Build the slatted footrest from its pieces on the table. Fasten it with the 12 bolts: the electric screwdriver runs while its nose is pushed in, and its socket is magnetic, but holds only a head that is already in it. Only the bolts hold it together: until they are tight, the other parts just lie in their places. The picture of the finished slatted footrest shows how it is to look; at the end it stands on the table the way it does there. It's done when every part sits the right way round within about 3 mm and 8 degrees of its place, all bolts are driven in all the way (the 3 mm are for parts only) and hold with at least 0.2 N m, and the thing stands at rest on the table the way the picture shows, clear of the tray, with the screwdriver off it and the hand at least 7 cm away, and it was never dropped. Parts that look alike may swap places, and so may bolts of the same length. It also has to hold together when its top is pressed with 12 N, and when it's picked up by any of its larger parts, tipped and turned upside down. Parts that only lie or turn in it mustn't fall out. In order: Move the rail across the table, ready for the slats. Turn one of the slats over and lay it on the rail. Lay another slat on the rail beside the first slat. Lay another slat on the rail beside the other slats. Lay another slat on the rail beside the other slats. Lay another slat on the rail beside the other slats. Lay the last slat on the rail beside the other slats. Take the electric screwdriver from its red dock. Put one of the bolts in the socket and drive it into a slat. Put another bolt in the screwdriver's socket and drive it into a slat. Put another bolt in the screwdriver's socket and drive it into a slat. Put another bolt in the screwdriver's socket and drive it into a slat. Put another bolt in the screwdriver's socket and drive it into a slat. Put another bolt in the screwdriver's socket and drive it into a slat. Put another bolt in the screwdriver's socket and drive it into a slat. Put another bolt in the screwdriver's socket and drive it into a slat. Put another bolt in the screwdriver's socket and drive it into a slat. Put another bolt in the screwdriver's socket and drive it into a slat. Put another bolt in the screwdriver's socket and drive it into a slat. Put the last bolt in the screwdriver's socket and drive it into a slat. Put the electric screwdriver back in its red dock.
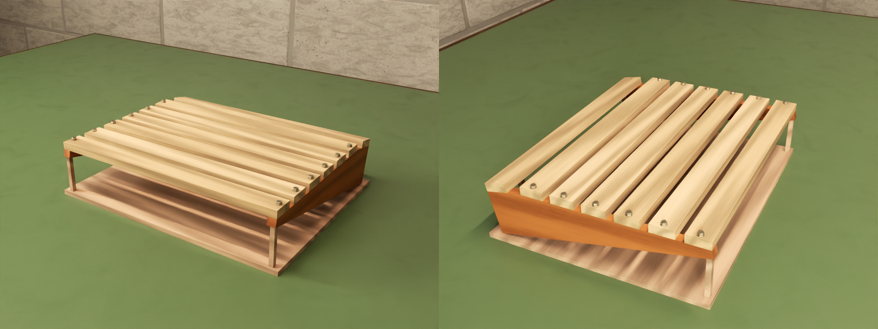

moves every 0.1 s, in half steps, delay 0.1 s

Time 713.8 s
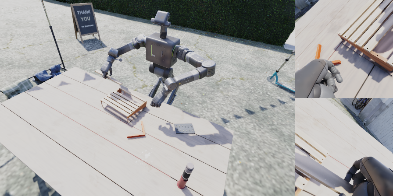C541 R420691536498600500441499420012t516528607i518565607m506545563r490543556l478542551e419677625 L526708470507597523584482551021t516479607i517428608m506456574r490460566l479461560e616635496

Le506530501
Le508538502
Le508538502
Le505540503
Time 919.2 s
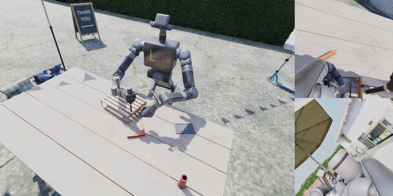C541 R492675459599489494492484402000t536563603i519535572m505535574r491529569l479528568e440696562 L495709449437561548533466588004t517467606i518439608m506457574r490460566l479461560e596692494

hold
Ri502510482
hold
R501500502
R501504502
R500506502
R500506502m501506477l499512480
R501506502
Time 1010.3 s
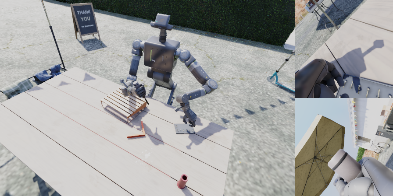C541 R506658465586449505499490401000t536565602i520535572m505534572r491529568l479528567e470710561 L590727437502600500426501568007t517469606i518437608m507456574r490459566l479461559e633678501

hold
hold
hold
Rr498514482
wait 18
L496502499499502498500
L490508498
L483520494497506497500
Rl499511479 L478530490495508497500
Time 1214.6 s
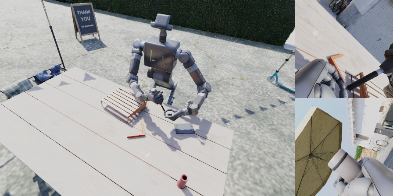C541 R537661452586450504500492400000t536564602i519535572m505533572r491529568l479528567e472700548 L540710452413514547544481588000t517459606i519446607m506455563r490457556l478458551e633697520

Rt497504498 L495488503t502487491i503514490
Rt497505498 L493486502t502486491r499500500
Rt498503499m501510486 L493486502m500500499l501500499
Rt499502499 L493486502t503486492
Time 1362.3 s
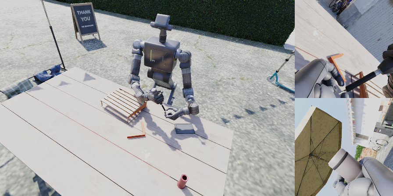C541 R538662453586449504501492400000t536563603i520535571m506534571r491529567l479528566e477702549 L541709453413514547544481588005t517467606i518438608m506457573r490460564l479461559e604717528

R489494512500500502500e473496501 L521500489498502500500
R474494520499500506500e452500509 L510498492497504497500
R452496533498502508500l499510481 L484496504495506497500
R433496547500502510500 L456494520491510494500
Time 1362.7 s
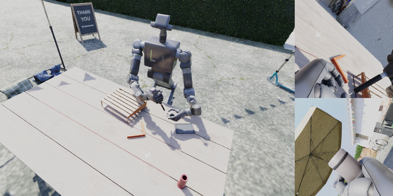C541 R535661455587451504501492400000t536563603i520535571m506534571r491529567l479528566e469703552 L545709451414516548545482587004t517467606i518439608m506457574r490460566l478461559e605716526

R417498558499502512500 L430494534487514493500
R405498565499504514500 L411494542486516490500
R401500568499504514500e419508568 L401492547486516490500
R401500568499502514500 L401490549486516490500
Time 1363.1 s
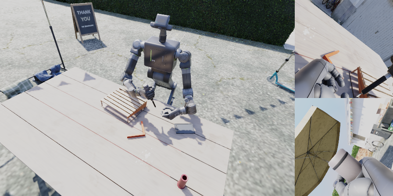C541 R520662465590456502499492400000t536563603i520535571m506534571r491529567l479528566e455705560 L533709456419523554552486584004t517467606i518439608m506457574r490460566l478461559e601716525

R401498566499502514500 L399490549486516490500
R401496566499502514500 L398490546486516490500
R401496566499502512500 L394490546486518490500
R402496568497502512500 L393492547484518490500e465490475
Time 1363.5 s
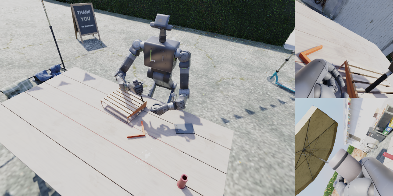C541 R501663478594465500497492400000t536563603i520535571m506534571r491529567l479528566e440704575 L513708466427534560560490579004t517467606i518439608m506457574r490460566l478461559e594717524

R404498569497504514500 L397496548484518490500e470488472
R404498571499504514500e460486579 L401496549485516492500e476484465
R400500570499502514500 L401494549485516492500e466480463
R398500569499502514500l500511482 L401492549486516490500e464472456
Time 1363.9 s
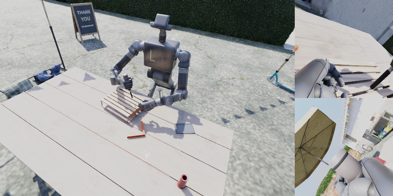C541 R481663491596473497495491401000t536563603i520535571m506534571r491529567l479528566e429701591 L492708476438545564569493572004t517467606i518439608m506457574r490460566l478461559e586714518

R399498567499502514500e477482566 L400492547486516490500e459464449
R403498566499502514500 L400492545486516490500e459456440
R405500565499502514500e488486555 L402494546485516492500e454446437
R405500565499502514500e494490548 L401496547485516492500e440448450
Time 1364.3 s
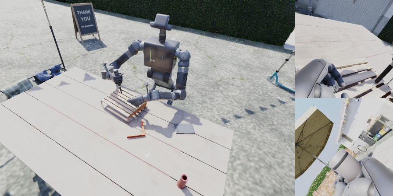C541 R462664504598481495493491401000t536563603i520535571m506534571r491530567l479529566e424697605 L472707485449555566577495564004t517467606i518439608m506457574r490460566l478461559e579708508

R418506556499502512500 L403496548486516490500
R437514544498502510500m499510488 L401496549486516490500
R458520529 L406494546485516492500
R478526515499500504500 L418494539487514493500e416456499
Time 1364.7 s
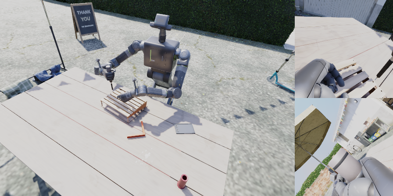C541 R444667516599489493492490401000t536563603i520535571m505534571r491530567l479529566e423695615 L449707496462565566585495553004t517467606i518439608m506457574r490460566l478461559e559696502

R494524507 L439494530489510493500e437456495
R501516502 L460494521493506496500e459464492
R504506501r499513485 L478494513
Rm500509488 L493496504498500500500
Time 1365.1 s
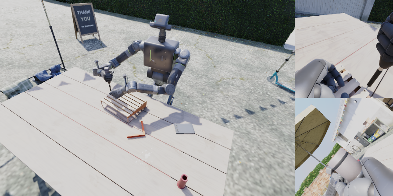C541 R442671517599490493492490401000t536563603i520535571m505534571r491530567l479529566e424696615 L437707502470571564588495547004t517467606i518439608m506457574r490460566l478461559e549689501

hold
hold
hold
hold
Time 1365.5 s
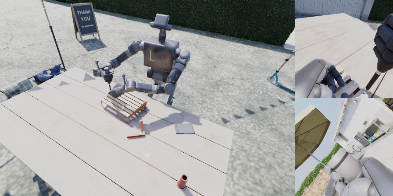C541 R442672517599490493492490401000t536563603i520535571m505534571r491530567l479529566e424696615 L437707502470571563588495548004t517467606i518439608m506457574r490460566l478461559e549689501

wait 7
Rr498513485
Rl499510481
hold
hold
hold
hold
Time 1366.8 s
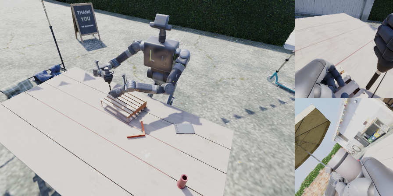C541 R442672517599490493492490401000t536563603i520535571m505534571r491530567l478528565e424696615 L437707502470571563588495548004t517467606i518439608m506457574r490460566l478461559e549689501

Rm500509488
hold
Rl500511481
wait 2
R504500499
R506502500
R506504500r499513485
R506502500
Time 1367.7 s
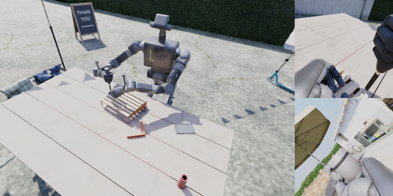C541 R442672517599490493492490401000t536563603i520535571m505534571r491530567l479528565e424697615 L437707502470571563588495548004t517467606i518439608m506457574r490460566l478461559e549689501

hold
R504498501
hold
hold
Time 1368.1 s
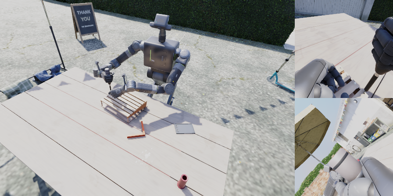C541 R442673517599490493492490401000t536563603i520535571m505534571r491530567l479528565e425697615 L437707502470571563588495548004t517467606i518439608m506457574r490460566l478461559e549689501

hold
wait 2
R505496503
hold
hold
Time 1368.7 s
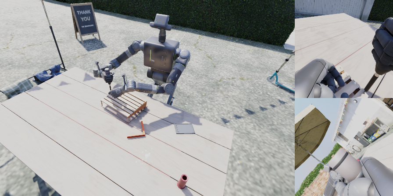C541 R443673517599490493492490401000t536563603i520535571m505534571r491530567l479528565e425697615 L437707502470571563588495548004t517467606i518439608m506457574r490460566l478461559e549689501

hold
Rr498513485
hold
R502498500
R502502500
R502504500
R504504501
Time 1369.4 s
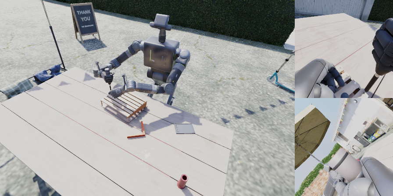C541 R443674517599490493492490401000t536563603i520535571m505534571r491530567l479528565e425697615 L437707502470571563588495548004t517467606i518439608m506457574r490460566l478461559e549689501

Ri501510485
R504498501
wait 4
R504498501l499510482
R504502501
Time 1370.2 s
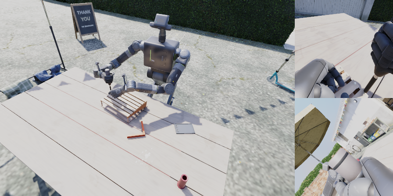C541 R443675517599490493492490401000t536563603i519535571m505534571r491530567l479528565e425698615 L437707502470571563588495548004t517467606i518439608m506457574r490460566l478461559e549689501

R503506503
R501506502r499513485
R504504501
R504504499
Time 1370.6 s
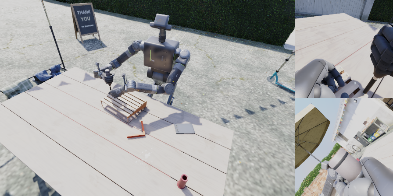C541 R443676517599490493492489401000t536563603i519535571m505534571r491530567l479528565e426698615 L437707502470571563588495548004t517467606i518439608m506457574r490460566l478461559e549689501

R506506500
Rl500511481
R504502501
R504502501500500500500
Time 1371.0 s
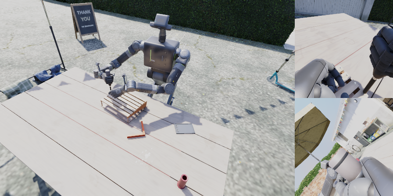C541 R443677517599491493492489401000t536563603i519535571m506534571r491530567l479528565e426698615 L437707502470571563588495548004t517467606i518439608m506457574r490460566l478461559e549689501

hold
hold
Ri502510485
hold
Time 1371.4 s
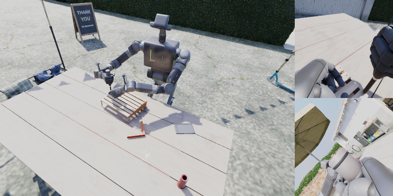C541 R443677517599491493492489401000t536563603i519535571m506534571r491530567l479529565e426698615 L437707502470571563588495548004t517467606i518439608m506457574r490460566l478461559e549689501

hold
R502504500
Rr498513485
R502502500
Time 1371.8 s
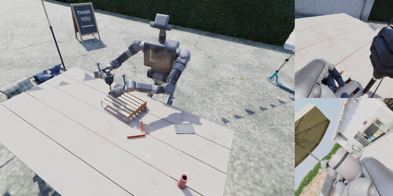C541 R443677517599491493492489401000t536563603i520535571m506534571r491530567l479529565e426698615 L437707502470571563588495548004t517467606i518439608m506457574r490460566l478461559e549689501

hold
hold
hold
hold
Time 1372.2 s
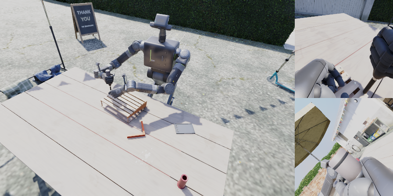C541 R443677517599491493492489401000t536563603i520535571m506534571r491530567l479529565e426698615 L437707502470571563588495548004t517467606i518439608m506457574r490460566l478461559e549689501

hold
hold
R502502499
hold
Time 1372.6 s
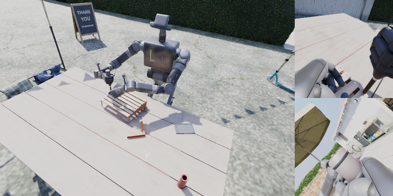C541 R443677517599491493492489401000t536563603i520535571m506534571r491530567l479529565e426698615 L437707502470571563588495548004t517467606i518439608m506457574r490460566l478461559e549689501

R502504500
R502504500
hold
R502504499
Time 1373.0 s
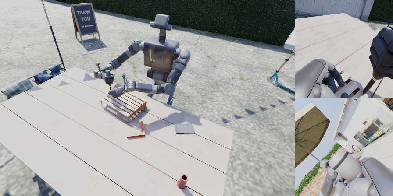C541 R443677517599491493492489401000t536563603i520535571m506534571r491530567l479529565e426698615 L437707502470571563588495548004t517467606i518439608m506457574r490460566l478461559e549689501

hold
R502506500
Rl499510482
hold
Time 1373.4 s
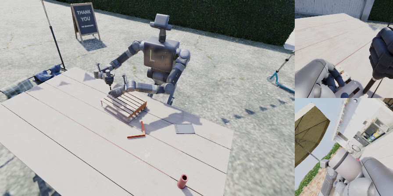C541 R443677517599491493492489401000t536563603i520535571m506534571r491530567l479529565e426698615 L437707502470571563588495548004t517467606i518439608m506457574r490460566l478461559e549689501

hold
R502504499
hold
R502506500
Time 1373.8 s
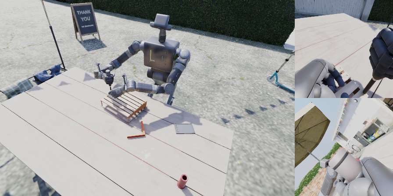C541 R443678517599491493492489401000t536563603i520535571m506534571r491530567l479528565e426698615 L437707502470571563588495548004t517467606i518439608m506457574r490460566l478461559e549689501

hold
hold
hold
R502504499
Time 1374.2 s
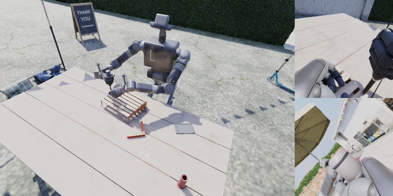C541 R443678517599491493492489401000t536563603i520535571m506534571r491530567l479528565e426699615 L437707502470571563588495548004t517467606i518439608m506457574r490460566l478461559e549689501

R502506499
hold
hold
Rl500511481
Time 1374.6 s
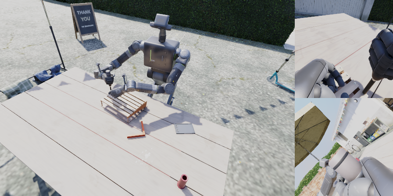C541 R444678517599492493492489401000t536563603i520535571m506534571r491530567l479528565e426699615 L437707502470571563588495548004t517467606i518439608m506457574r490460566l478461559e549689501

hold
R502506500
hold
hold
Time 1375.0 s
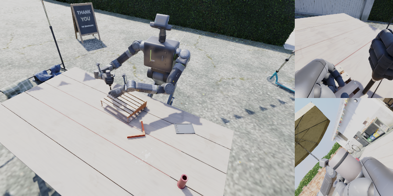C541 R444678517599492493492489401000t536563603i520535571m506534571r491530567l479529565e426699615 L437707502470571563588495548004t517467606i518439608m506457574r490460566l478461559e549689501

hold
hold
R502506499
hold
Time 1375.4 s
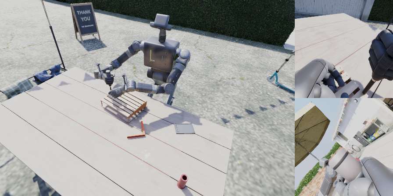C541 R444678517599492493492489401000t536563603i520535571m506534571r491530567l479529565e426699615 L437707502470571563588495548004t517467606i518439608m506457574r490460566l478461559e549689501

hold
hold
R500506500
hold
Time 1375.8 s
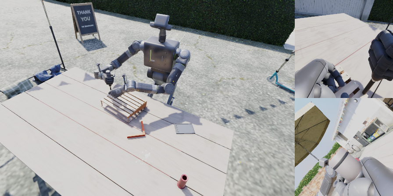C541 R444679517599492493492489401000t536563603i520535571m506534571r491530567l479529565e426699615 L437707502470571563588495548004t517467606i518439608m506457574r490460566l478461559e549689501

hold
hold
hold
hold
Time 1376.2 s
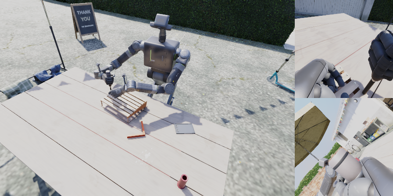C541 R443679517599491493492489401000t536563603i520535571m506534571r491530567l479529565e426699615 L437707502470571563588495548004t517467606i518439608m506457574r490460566l478461559e549689501

R502506500i501510486
hold
hold
Rl499510482
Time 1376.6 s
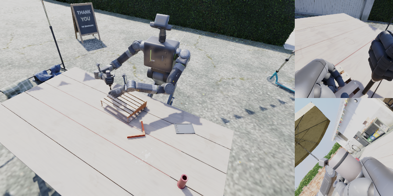C541 R444679517599491494493489401000t536563603i520535571m506534570r491529567l479528565e426699615 L437707502470571563588495548004t517467606i518439608m506457574r490460566l478461559e549689501

R500506498
hold
hold
hold
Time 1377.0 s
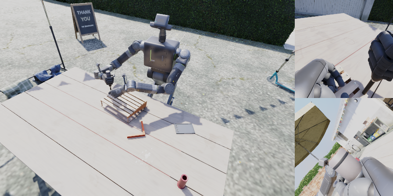C541 R444679517599491493492489401000t536563603i520536571m506534571r491529567l479528565e426699615 L437706502470571563588495548004t517467606i518439608m506457574r490460566l478461559e549689501

Rm499509488
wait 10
Rl500511482
Ri502510485m500509488
Rr499514486
hold
hold
hold
hold
Rr498513485
hold
Ri501510485
hold
hold
hold
hold
hold
hold
hold
Lt500502503i499497504
Lt500512513i497486514
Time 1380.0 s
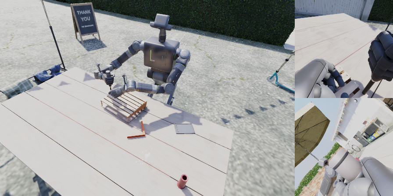C541 R444679517599491493492489401000t536563603i520536571m506534571r491530567l479529566e426699615 L437707502470571563588495548005t517468607i518438609m506457574r490460566l478461559e549689501

Lt501529518i496469517
Lt501537514i497464511
Rl499510482 Lt499529506i501471502
Lt497518499
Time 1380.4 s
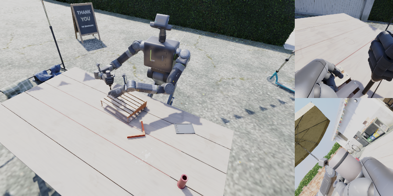C541 R444679517599491493492489401000t536563603i520536571m506534571r491530567l479529566e426699615 L437707502470571563588495548061t518504625i514399625m506457574r490460566l478461559e549689501

Lt497509498i501495499
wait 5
Rm500510488
hold
Rr498513484 Lt500499500i500501500
R502502500i502510485 L507494498t500494501i500507501e508496492
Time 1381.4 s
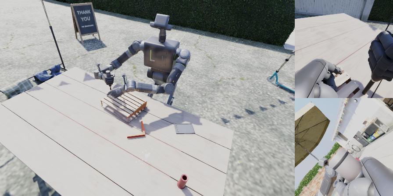C541 R444679517599491493492489401000t536563603i520536571m506534571r491530567l479528566e426699615 L437707502470571563588495548071t515512623i515396624m506457574r490460566l478461559e549689501

R502498500 L518490492t500488501i500511501e520490478
R496494493505500495500 L537480483t500484501i500509500
R488490481513500489500 L556470473t500486501
R477492467521500481500 L575468463498502501500t500487500i500507499e561496470
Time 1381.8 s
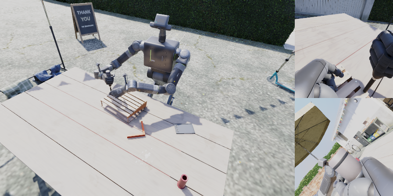C541 R443678516599490493492491401000t536563603i520536571m506534571r491529567l479528565e425698614 L441704500470571563588495548051t515498624i515409626m506457574r490460566l478461559e555688496

R467494461529500476500 L589474456494504499500t500487500i500510500
R463498458532502473500 L599484453490506498500t500488500i500511500
R462502455532502473500 L603496452486508497500t500490500i500512500e577506482
R463506458531500475500l500510481 L602508454484510496500t500491500i500512500
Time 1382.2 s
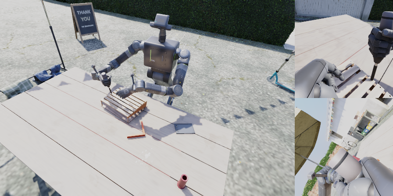C541 R436677508596476489492512401000t536563603i520536571m506534571r491529567l479528565e423696607 L459700491472575560589497546031t515484625i515420626m506457574r490460566l478461559e570688491

R467508459531500475500m499509488 L600514455483510496500t500492500i500512500
R476506471521502481500r499513485 L597518452481510495500t500491500i500513500
R491500487i501510485 L598520448481512495500t500490500i501513500
R502490499e503504497 L598520448481512495500t500489500i500507500
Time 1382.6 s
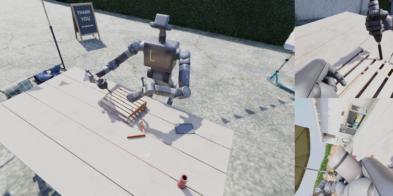C541 R429678501592463484495529405000t536563603i520536571m505534571r491530567l479528565e422695602 L479704480477583552592500540013t515474625i515435626m506457574r490460566l478461559e586688489

R506480501501500502500 L599518451481510495500t500496500i500505500
R504474501e503502497 L599518453481510495500t500496500
R502472500 L600520453481510495500t500496498i501507498m500500499r500500499
R504468499500500500500 L602524454481510495500t500498500i500501500m499500500r500501500
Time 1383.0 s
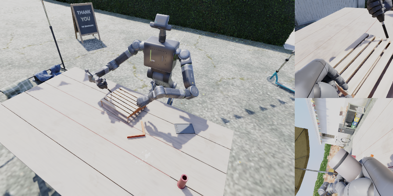C541 R429676501592464484495530405000t536563603i519536571m505534571r491530567l479528565e422695602 L496707471483589542594502534003t515467625i516441626m506457574r490460566l478461559e597687489

R507458498 L605522452481510495500t500499500m499500500
R520452493498500500500 L603520450480510497500m500500501
R539452485494500500500 L603522450481510495500i500499500
R560462474492500500500 L601522451481510495500m501500500r500499500
